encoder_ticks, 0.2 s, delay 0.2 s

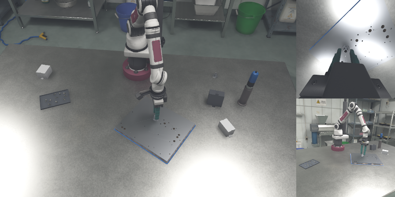R joints -22 35 114 -10 37 -92, 337 133 49, -1 -1 -100, 97 26 -1, 28. Camera 1034 167 965, -65 -7 -76, -10 99 0
1802,2449,3346,1934,2465,1000,28

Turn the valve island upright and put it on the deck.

1721,2369,3309,1825,2653,993,28
